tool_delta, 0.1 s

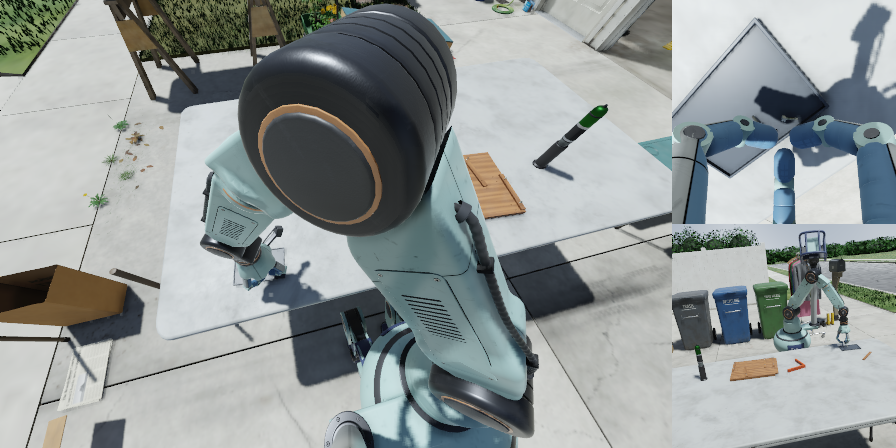R -193 620 175, 0 100 0, 45 0 -90, 13, tips 0 -15 132, 12 7 133, -13 8 132. Base. Head -14 62. Camera 650, 0 88 47, 100 0 0

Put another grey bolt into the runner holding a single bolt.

R502499504500500500501t500500500i500500500m500500500 B500500500 E499499
